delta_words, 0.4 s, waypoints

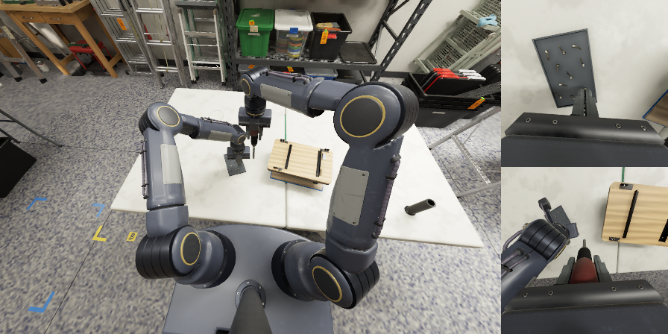R 15 499 450, 0 100 0, 99 0 -10, 35. L -57 762 489, 1 100 -3, 100 -1 4, 2. Base. Camera 798, 0 85 52, 100 0 0

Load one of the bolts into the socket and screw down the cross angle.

R up 1 tipaway 0 close 34 L right 5 up 37 near 8 tipnear 10 ccw 27 tipright 2 close 1 B500500500
